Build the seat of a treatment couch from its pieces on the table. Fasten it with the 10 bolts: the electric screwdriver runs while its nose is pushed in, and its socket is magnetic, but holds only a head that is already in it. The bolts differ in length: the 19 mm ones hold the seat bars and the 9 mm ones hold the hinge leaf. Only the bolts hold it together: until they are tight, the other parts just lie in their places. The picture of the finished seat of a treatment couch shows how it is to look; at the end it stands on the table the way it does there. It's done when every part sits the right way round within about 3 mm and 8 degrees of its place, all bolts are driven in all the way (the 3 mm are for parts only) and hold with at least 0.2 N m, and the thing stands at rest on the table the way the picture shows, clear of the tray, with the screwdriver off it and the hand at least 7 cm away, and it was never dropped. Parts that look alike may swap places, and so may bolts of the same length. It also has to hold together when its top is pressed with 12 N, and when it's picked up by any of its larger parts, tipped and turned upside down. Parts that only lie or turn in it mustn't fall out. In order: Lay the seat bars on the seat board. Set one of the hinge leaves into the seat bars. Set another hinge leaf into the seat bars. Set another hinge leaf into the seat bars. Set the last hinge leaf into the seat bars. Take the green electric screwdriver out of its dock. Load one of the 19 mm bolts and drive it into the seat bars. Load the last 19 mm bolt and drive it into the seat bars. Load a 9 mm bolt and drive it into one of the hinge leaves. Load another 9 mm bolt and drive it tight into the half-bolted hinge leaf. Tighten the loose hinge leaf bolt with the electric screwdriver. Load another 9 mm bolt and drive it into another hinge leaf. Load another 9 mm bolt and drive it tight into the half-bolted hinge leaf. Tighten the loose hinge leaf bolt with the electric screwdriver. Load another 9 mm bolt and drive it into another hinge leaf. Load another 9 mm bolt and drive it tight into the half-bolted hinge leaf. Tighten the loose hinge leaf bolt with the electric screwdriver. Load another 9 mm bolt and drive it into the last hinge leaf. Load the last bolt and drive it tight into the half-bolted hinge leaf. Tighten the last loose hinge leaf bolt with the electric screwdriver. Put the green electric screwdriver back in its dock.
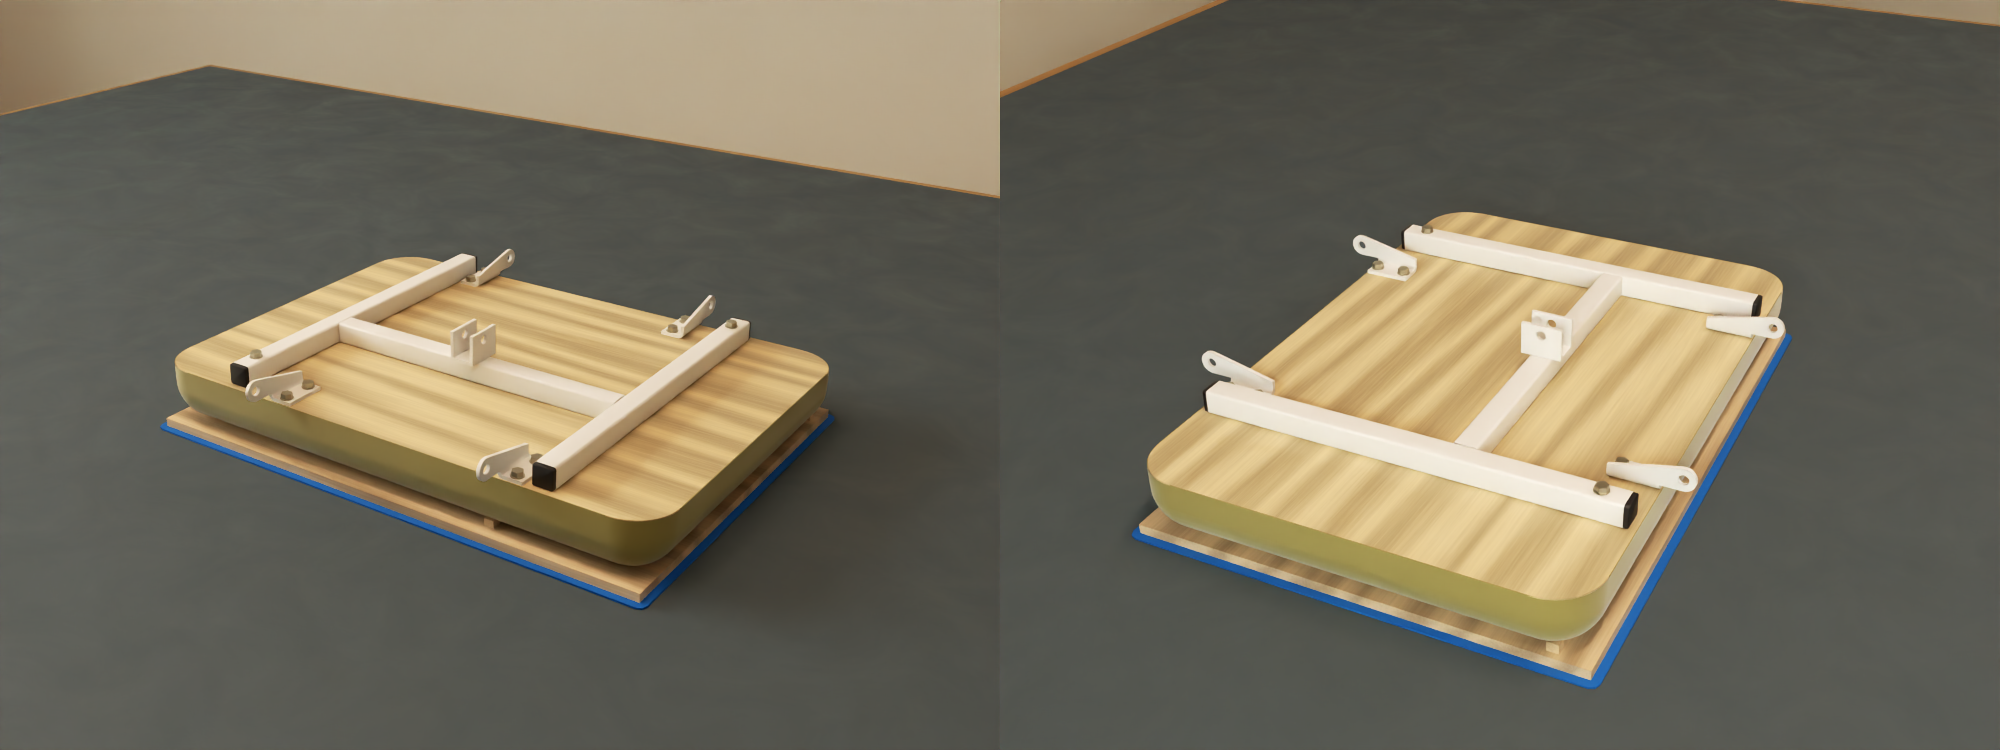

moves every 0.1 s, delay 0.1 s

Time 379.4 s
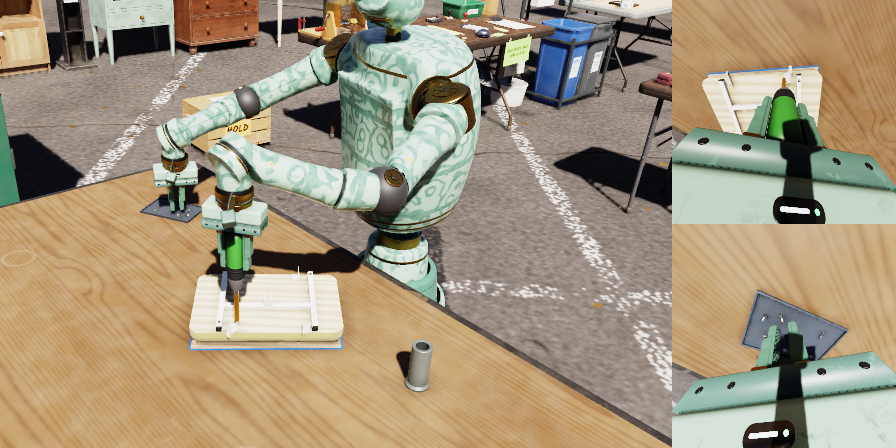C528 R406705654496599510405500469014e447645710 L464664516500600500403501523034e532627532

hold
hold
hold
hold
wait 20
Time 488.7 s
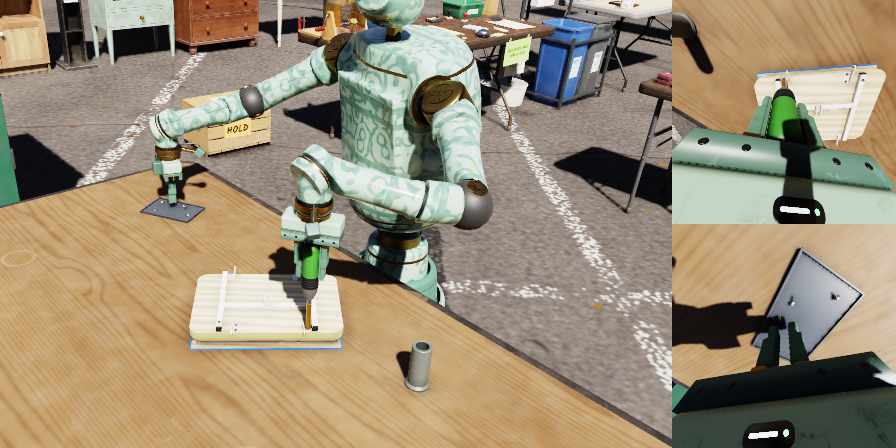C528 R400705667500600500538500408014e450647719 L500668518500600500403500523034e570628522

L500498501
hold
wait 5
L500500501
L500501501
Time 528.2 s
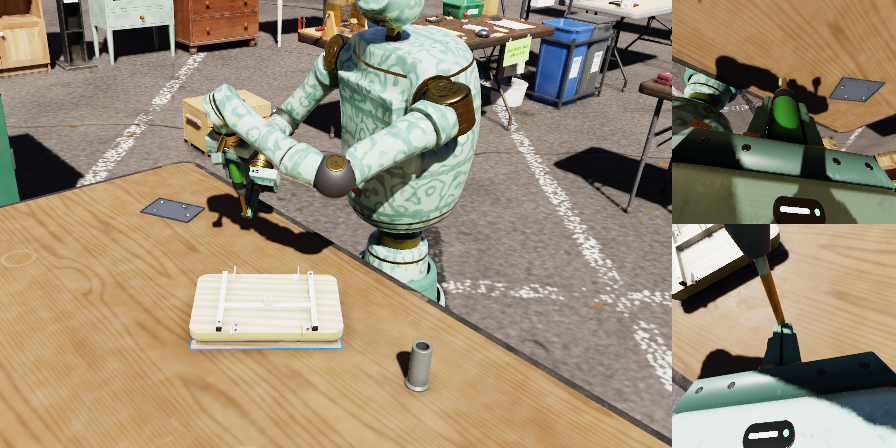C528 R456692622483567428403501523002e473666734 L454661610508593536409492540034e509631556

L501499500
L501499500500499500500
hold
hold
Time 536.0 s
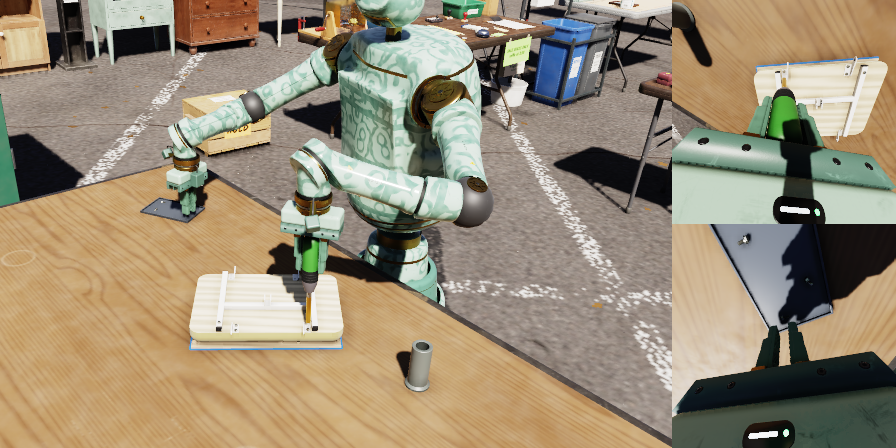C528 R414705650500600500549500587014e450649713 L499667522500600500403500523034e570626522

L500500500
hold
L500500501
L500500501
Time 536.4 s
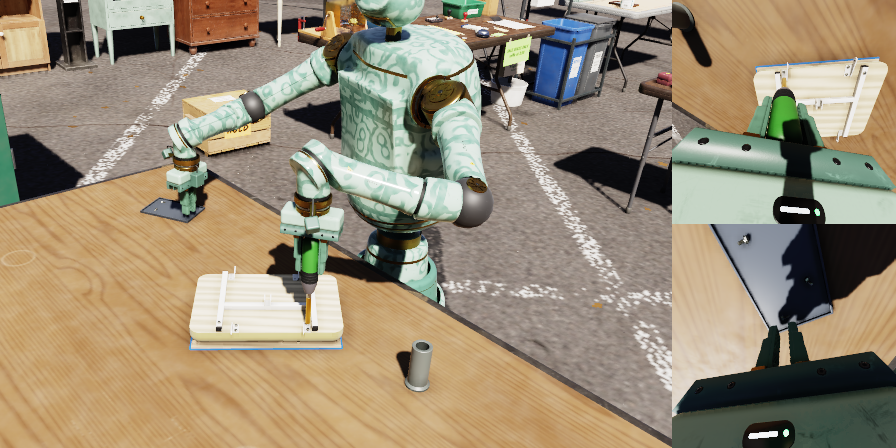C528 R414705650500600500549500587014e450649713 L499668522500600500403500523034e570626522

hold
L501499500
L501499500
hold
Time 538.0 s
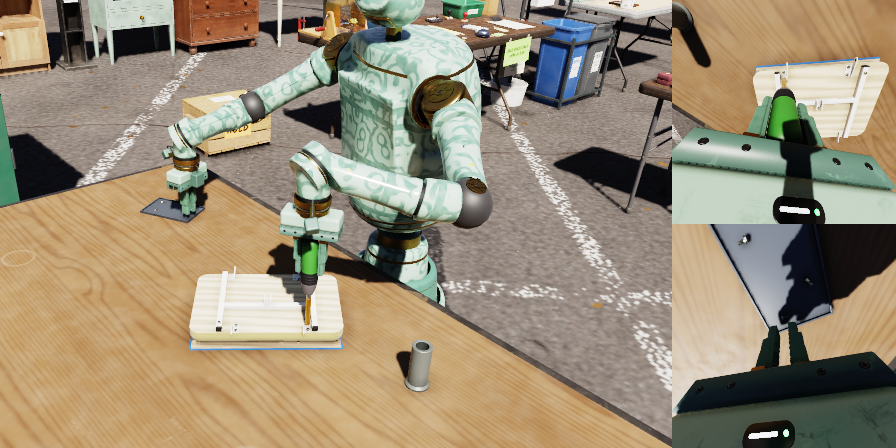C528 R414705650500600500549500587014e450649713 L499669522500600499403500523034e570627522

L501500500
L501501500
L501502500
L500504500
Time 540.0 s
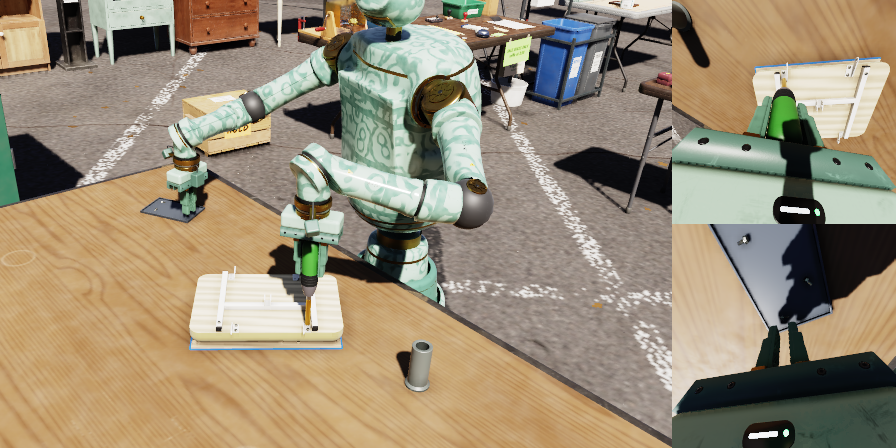C528 R414705650500600500549500587014e450649713 L499669522500600500403500523034e570627522

hold
L500504501
L500504500501500500500
hold
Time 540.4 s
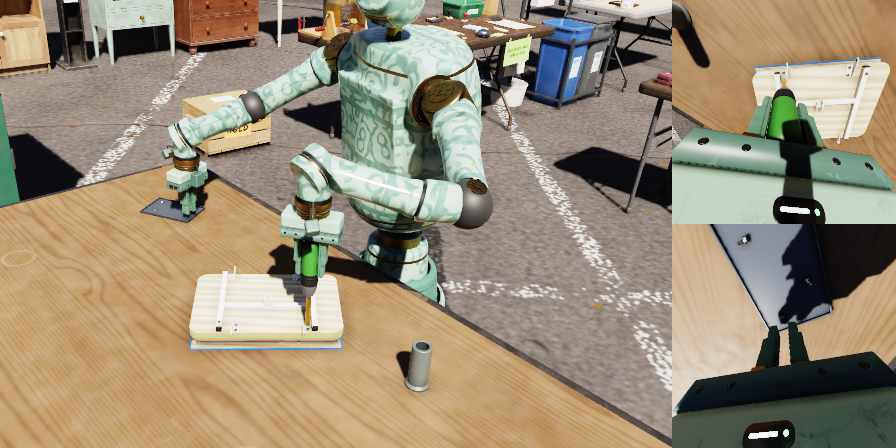C528 R414705650500600500549500587014e450649713 L499670522500600499403500523034e570627522

hold
hold
hold
hold
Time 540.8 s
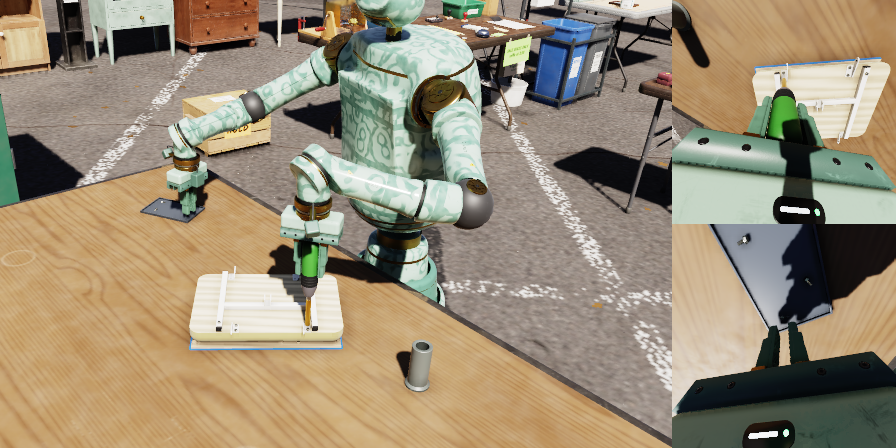C528 R414705650500600500549500587014e450649713 L499670522500600500403500523034e570627522

hold
hold
hold
hold
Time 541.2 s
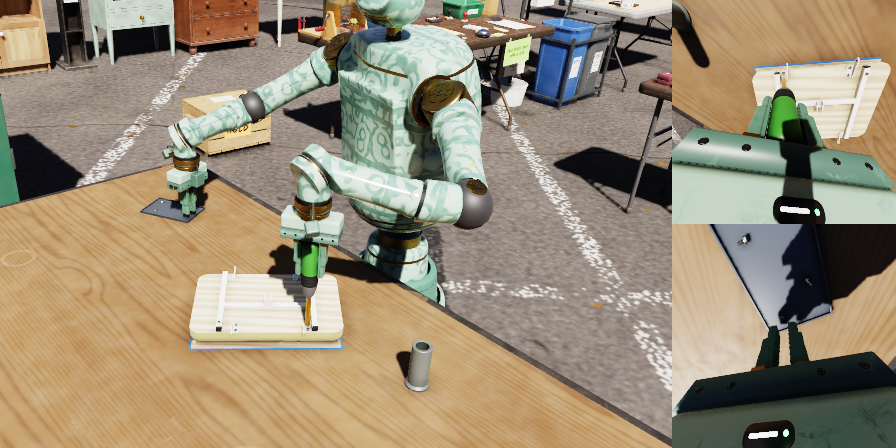C528 R414705650500600500549500587014e450649713 L499670522500600500403500523034e570627522

hold
hold
L500503501
hold
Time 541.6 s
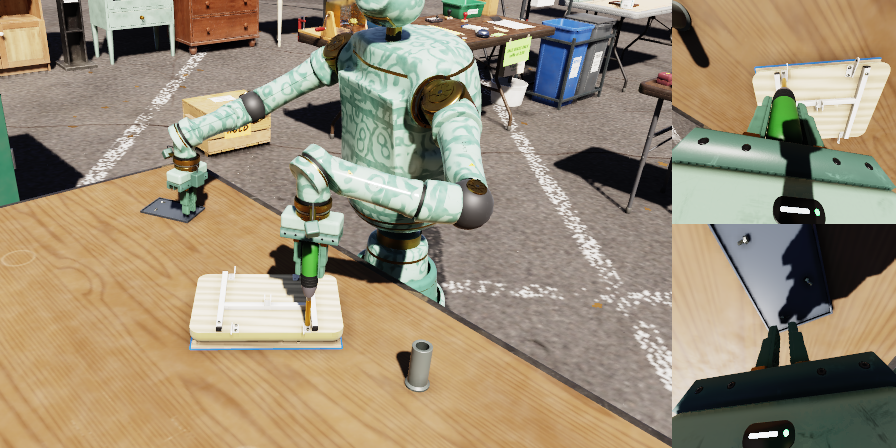C528 R414705650500600500549500587014e450649713 L499670522500600500403500523034e570627522

hold
L500503501
hold
hold
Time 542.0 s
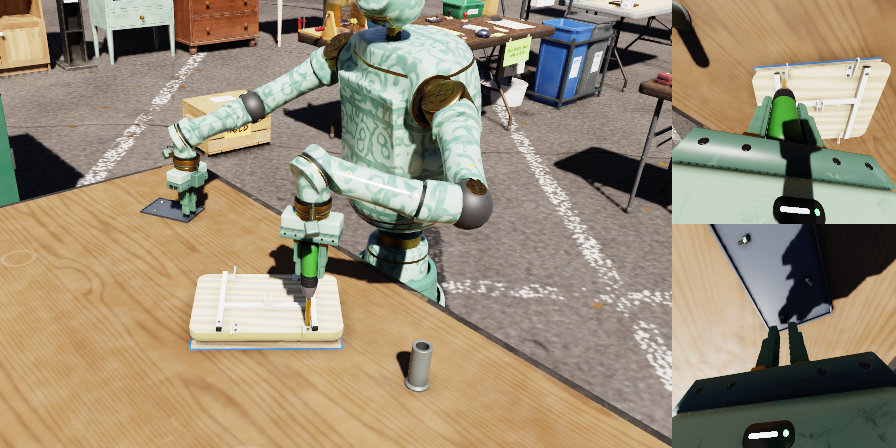C528 R414705650500600500549500587014e450649713 L499670522500600500403500523034e570628522

hold
hold
L500503500
hold
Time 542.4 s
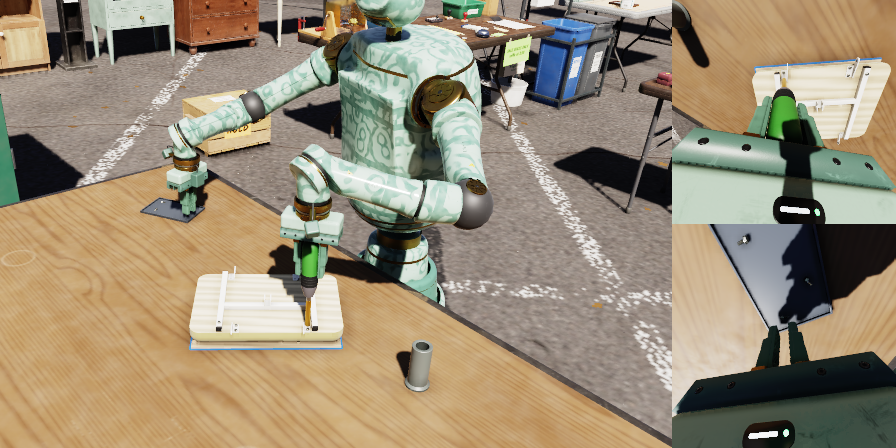C528 R414705650500600500549500587014e450649713 L499670522500600500403500523034e570628522

L500501501
L500496501
L501492500
L501488500
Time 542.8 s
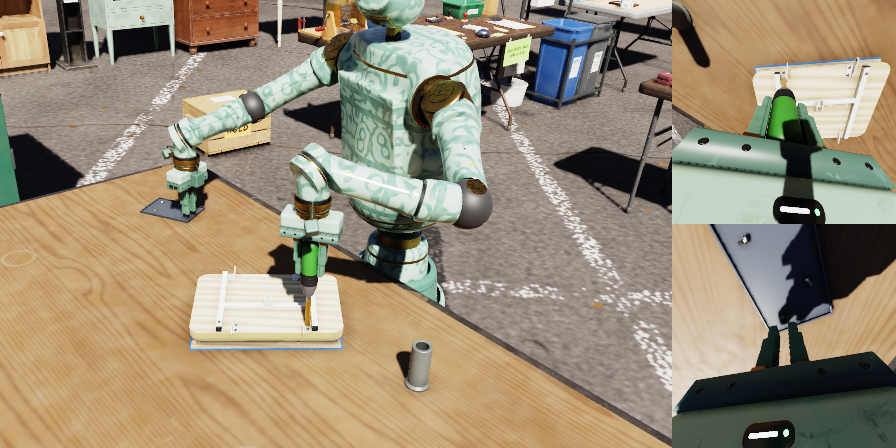C528 R414705650500600500549500587014e450649713 L499669522500600500403500523034e570627522

L501485499
L502490495
L503495493
hold
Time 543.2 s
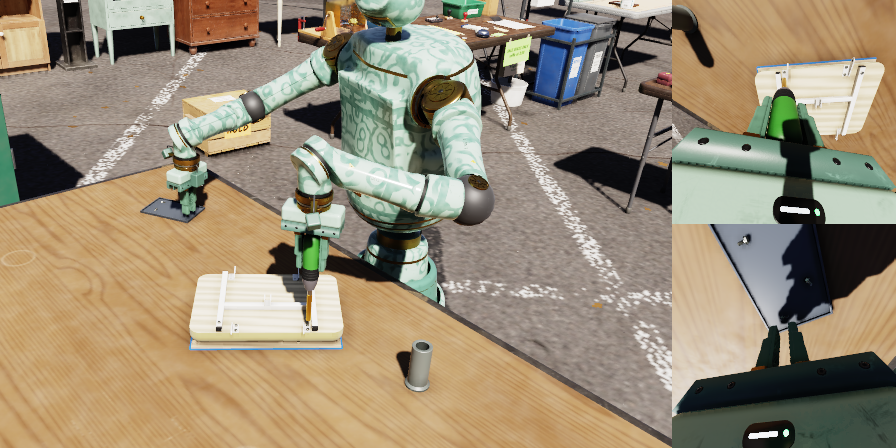C528 R414705650500600500549500587014e450649713 L500665521500600500403500523034e570625521

hold
hold
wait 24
L500498500
L500499498
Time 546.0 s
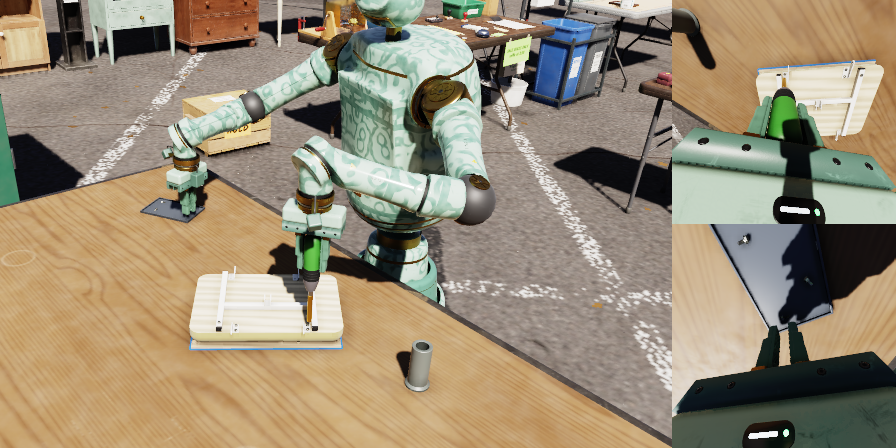C528 R414705650500600500549500587014e450649713 L500665520500600500403500523034e571625521

L499500496
L499501495
L499501496
L500502499
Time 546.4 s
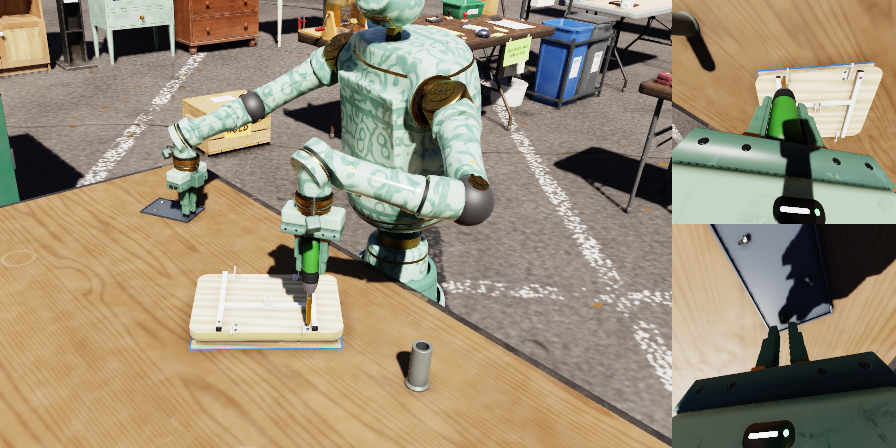C528 R414705650500600500549500587014e450649713 L500666518500600500403500523034e570625522

L500503500
L501503501
hold
L501500500
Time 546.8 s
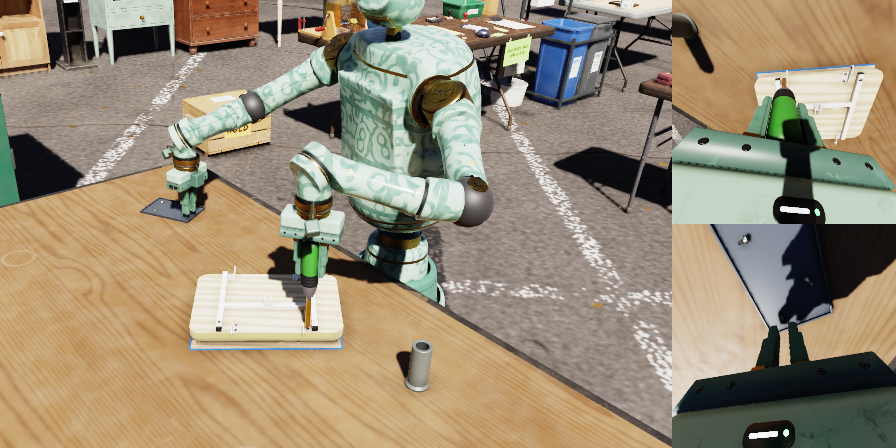C528 R414705650500600500549500587014e450649713 L499667518500600500403500523034e570626522

hold
hold
L500500501
hold
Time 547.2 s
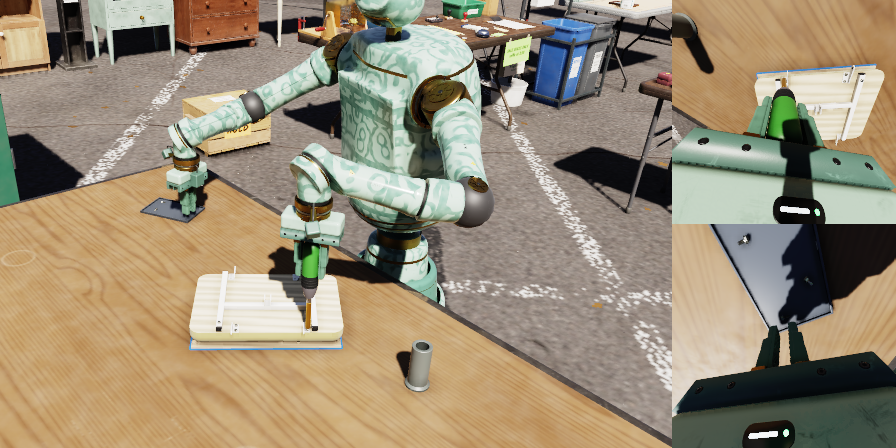C528 R414705650500600500549500587014e450649713 L500668518500600500403500523034e571626522

L501500501
L501500500
L501500500
L500501500
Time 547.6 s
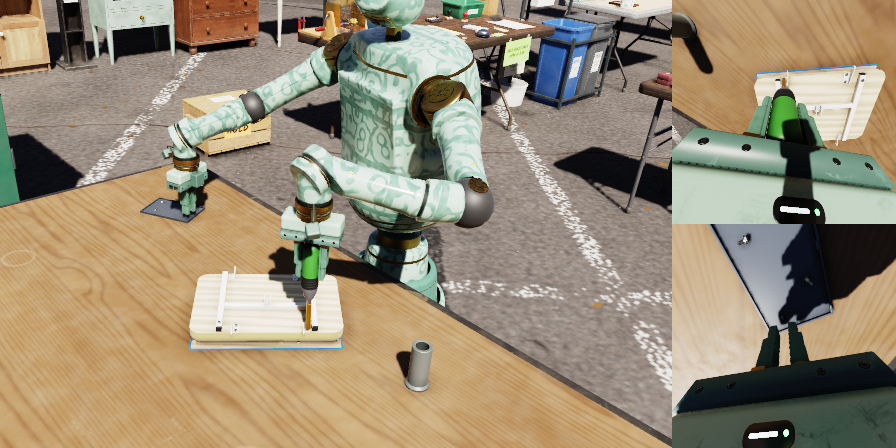C528 R414705650500600500549500587014e450649713 L500668518500600500403500523034e571626522

L500502500
L501503500
L501503500
L501503501
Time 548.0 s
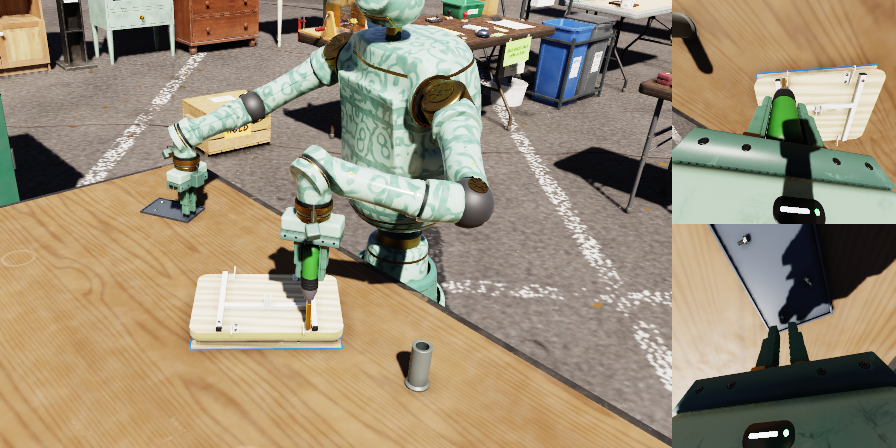C528 R414705650500600500549500587014e450649713 L500669518500600500403500523034e571627522

L500503501
L500504501
L500504500
L500503500
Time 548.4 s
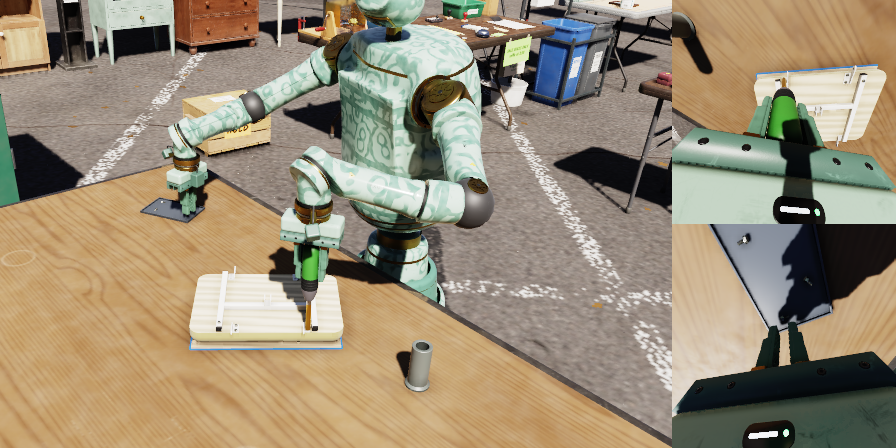C528 R414705650500600500549500587014e450649713 L500669518500600500403500523034e571627522

hold
L500503500
L501503500
hold
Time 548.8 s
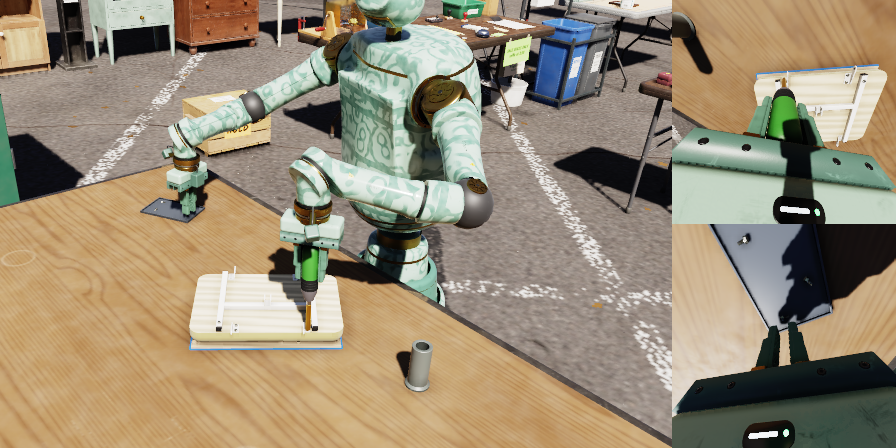C528 R414705650500600500549500587014e450649713 L499670518500600500403500523034e570627522

hold
hold
L500503501
hold
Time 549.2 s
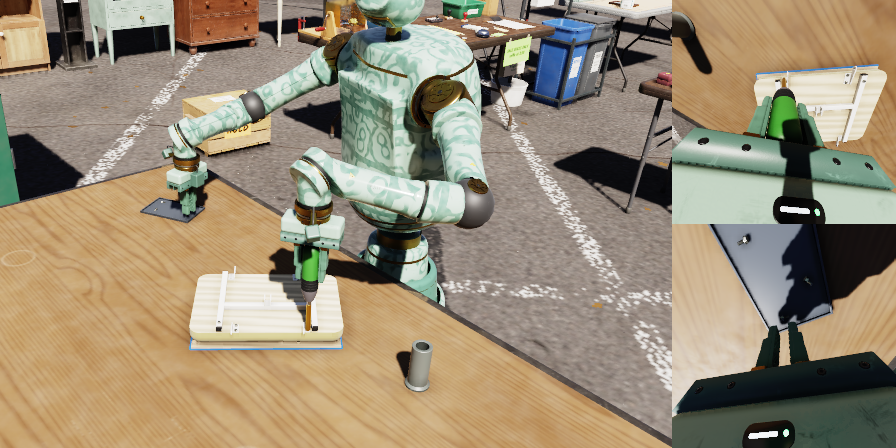C528 R414705650500600500549500587014e450649713 L500670518500600500403500523034e571627522

hold
hold
hold
hold
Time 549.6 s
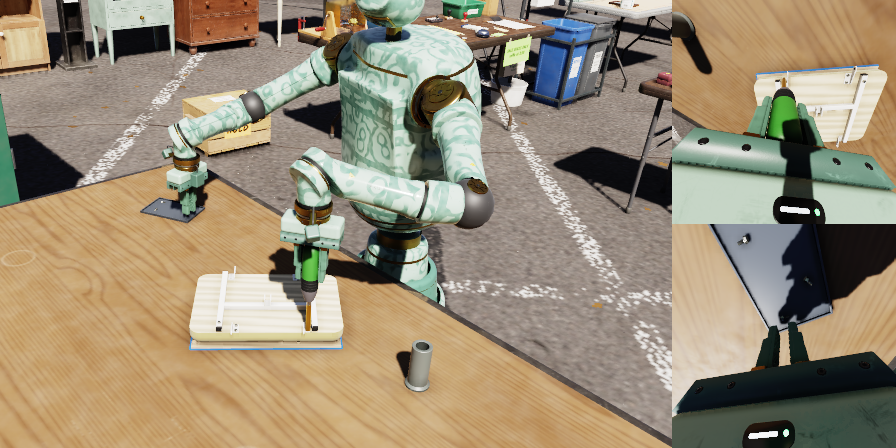C528 R414705650500600500549500587014e450649713 L500670518500600500403500523034e571627522

hold
hold
L501503500
hold
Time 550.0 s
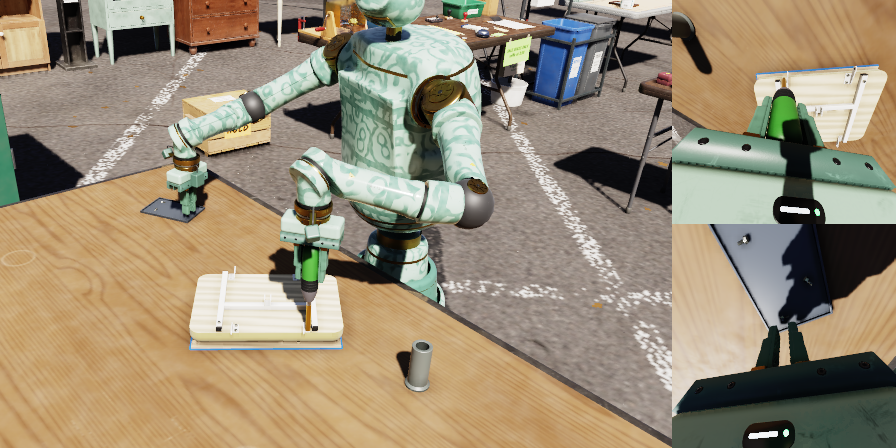C528 R414705650500600500549500587014e450649713 L500670518500600500403500523034e571627522

hold
hold
hold
L500503500
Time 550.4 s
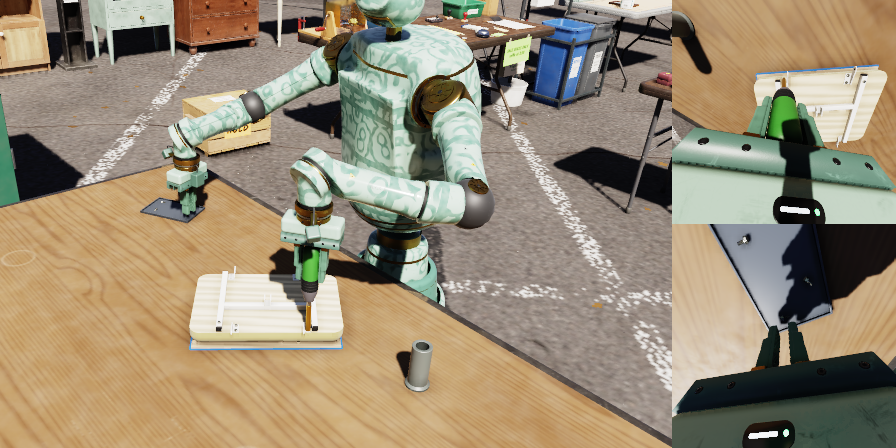C528 R414705650500600500549500587014e450649713 L500670518500600500403500522034e571627522

hold
hold
hold
hold
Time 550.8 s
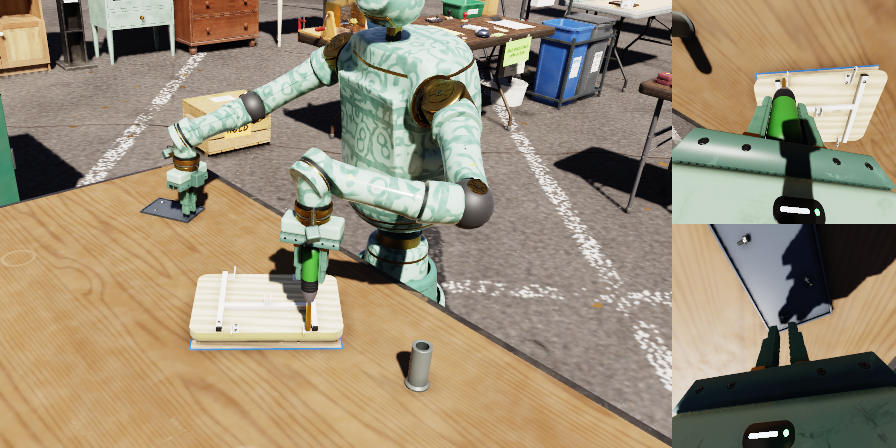C528 R414705650500600500549500587014e450649713 L500670518500600500403500523034e571627522

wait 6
L500501500
L500496500
L500491501
L501488501
L501486503
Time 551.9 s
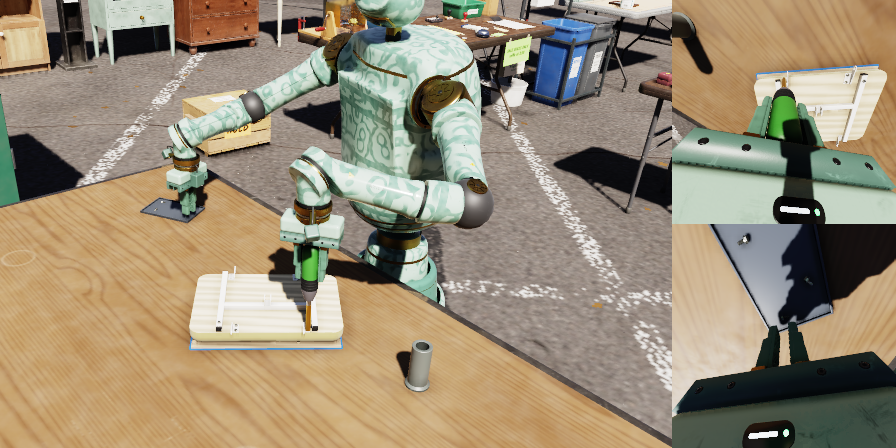C528 R414705650500600500549500587014e450650713 L499669518500600500403500523034e570627522

L502491506
L501495507
L501497504
hold
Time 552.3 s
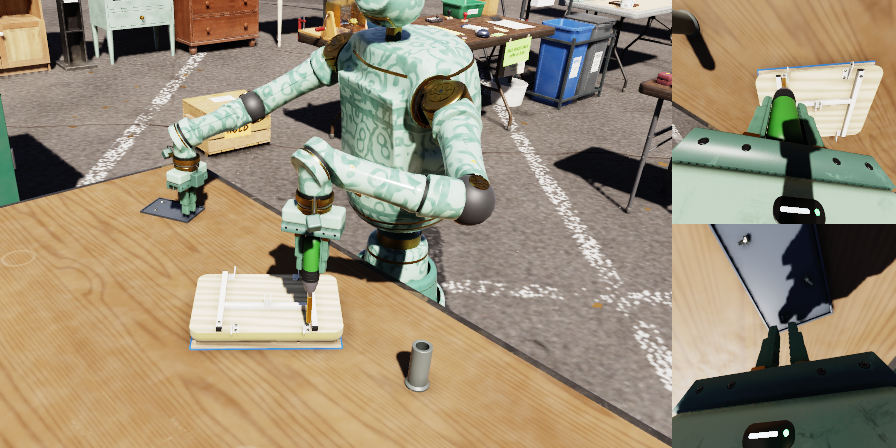C528 R414705650500600500549500587014e450649713 L500665520500600500403500523034e571625521

hold
hold
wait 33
R500499500500500500497
R498501502500501500508
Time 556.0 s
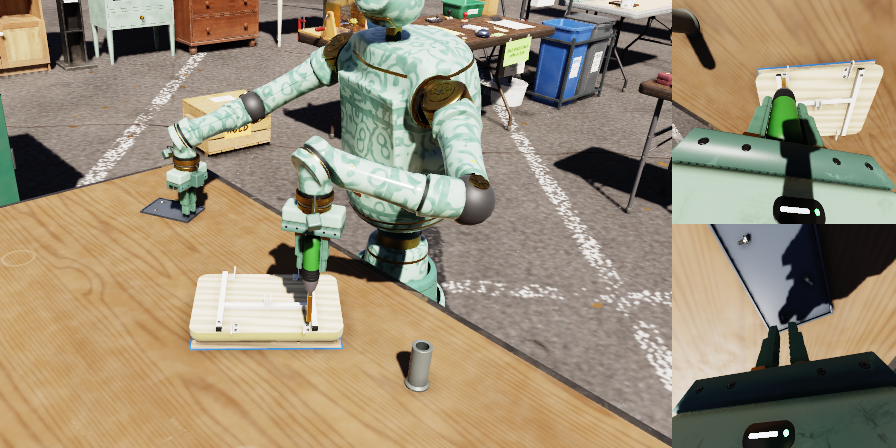C528 R414705650500600500549500587014e450649713 L500665520500600500403500523034e571625521

R495504504500502500500
R495506504500502500497
R498505502
R500504501500500500503
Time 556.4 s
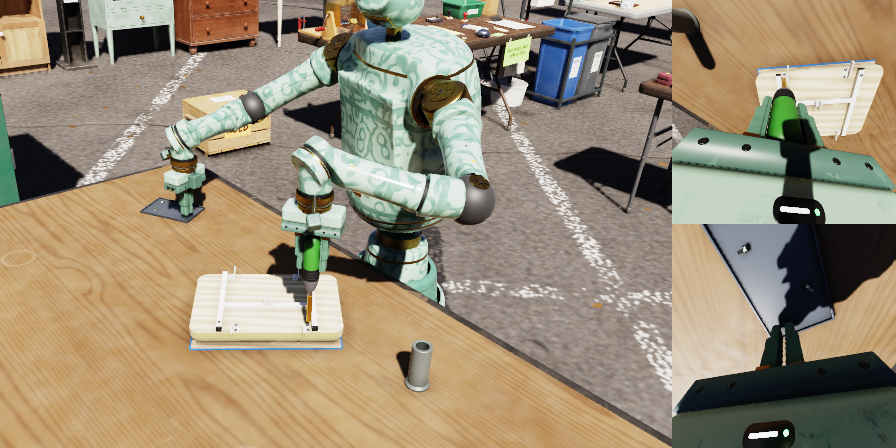C528 R412707651500600500551500586006e450650713 L500665520500600500403500523034e571625521

R500503500
hold
hold
R501500501
hold
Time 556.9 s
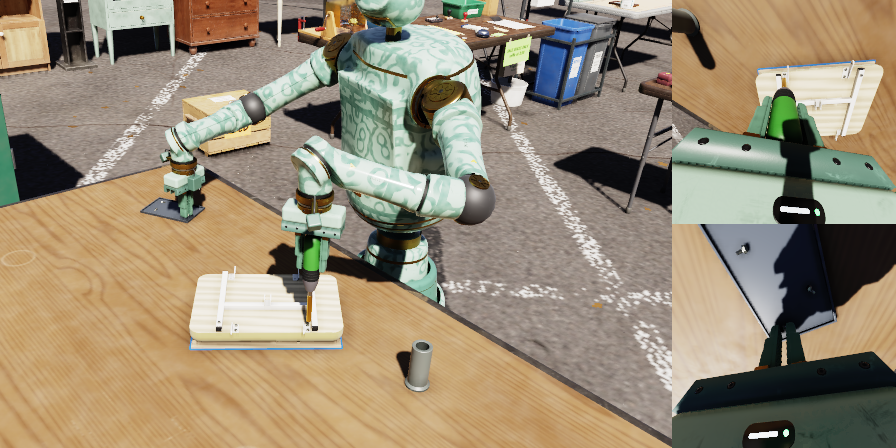C528 R412708651500600500551500586008e451650713 L500665520500600500403500523034e571625521

hold
R500501500500500500497
hold
hold
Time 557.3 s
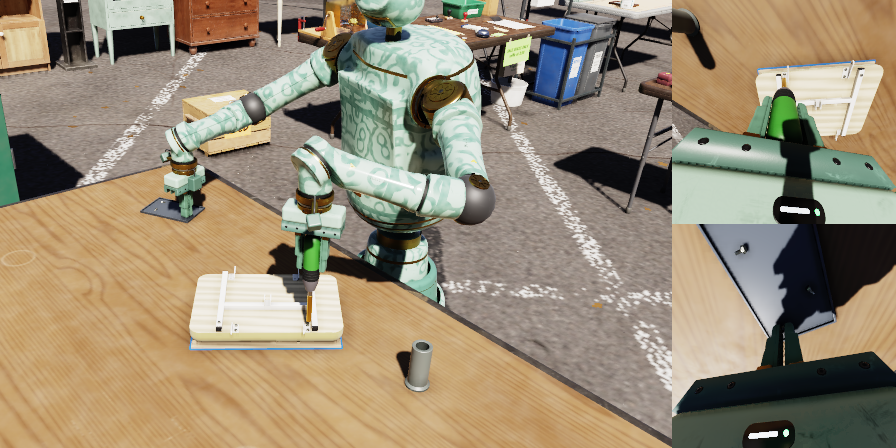C528 R412708651500600500551500586003e451650713 L500665520500600500403500523034e571625521

hold
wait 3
R501498500
R501495500500499500500
R500494501500493500500
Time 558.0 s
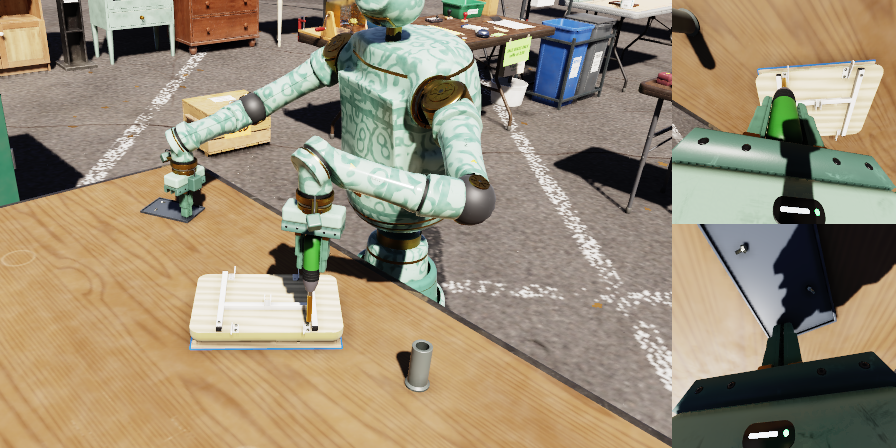C528 R412708651500600500551499586003e451650713 L500665520500600500403500523034e571625521

R500495501500485500500
R500497502500478500500
R499499502500473500500
R500500502500474500500
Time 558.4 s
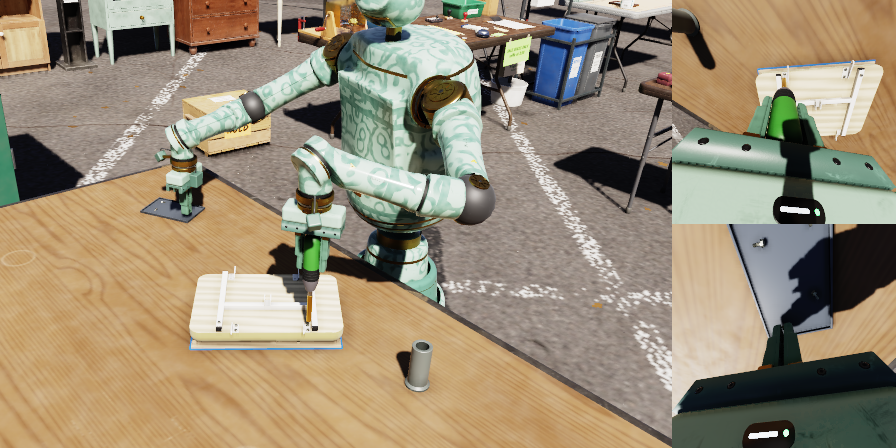C528 R412706652500600500529499596003e450650713 L500665520500600500403500523034e571625521

R500501502500479500500
R500502502500486500500
R500503501500493500500
R501503500
